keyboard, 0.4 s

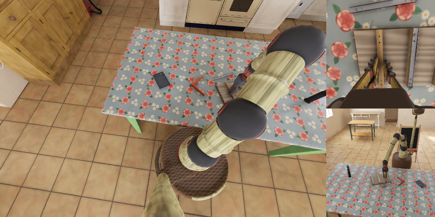R 522 824 501, 1 100 1, 98 -1 22, 16. Base. Camera 1623, 0 91 40, 100 0 0

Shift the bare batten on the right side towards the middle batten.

> x16
